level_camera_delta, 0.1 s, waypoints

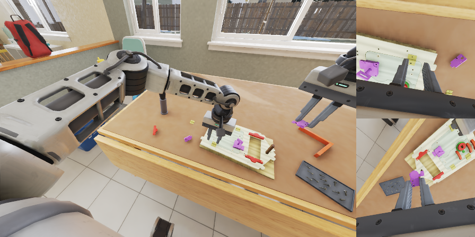R 344 215 233, 0 100 0, -56 0 83, 17. L 153 409 324, 0 100 1, -87 0 49, 30. Base. Head 20 42. Camera 473, 0 67 74, 100 0 0

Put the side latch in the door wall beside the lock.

R496513509500523500483 L483488504500501500500 B500500500 E499500
